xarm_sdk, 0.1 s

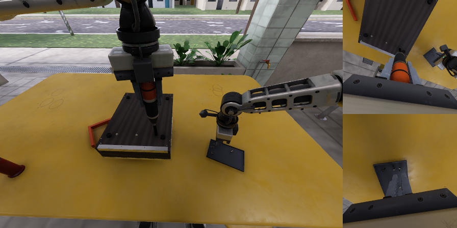R 390 -209 42, -3 -9 -100, 95 -32 0, 11. L 354 54 297, 1 0 -100, 16 -99 0, 34. Base. Head 0 45. Camera 121 0 481, 71 0 -71, 0 -100 0
right.set_servo_cartesian([389.7, -209.0, 41.9, 180.0, 5.7, 71.1])
right.set_gripper_position(84)
left.set_servo_cartesian([353.8, 54.2, 297.1, 179.8, -0.3, 9.3])
left.set_gripper_position(262)
base.move(0.0, 0.0, 0.0)
head.move(0.0, 45.1)

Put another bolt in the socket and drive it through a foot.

right.set_servo_cartesian([389.9, -208.6, 38.9, 180.3, 7.9, 70.2])
left.set_servo_cartesian([353.8, 54.2, 296.1, 179.8, -0.3, 9.3])
left.set_gripper_position(184)
base.move(0.1, 0.0, 0.0)
head.move(0.2, 45.1)
